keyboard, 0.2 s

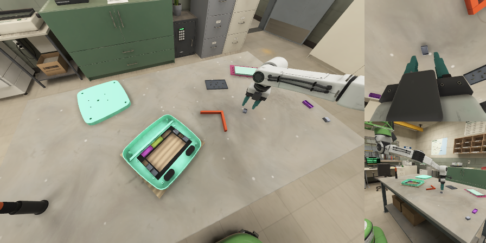R 377 528 470, 0 100 0, -89 0 45, 44. Base. Head -20 56. Camera 1349, 0 83 56, 100 0 0

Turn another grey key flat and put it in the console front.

> a1 f2 s1
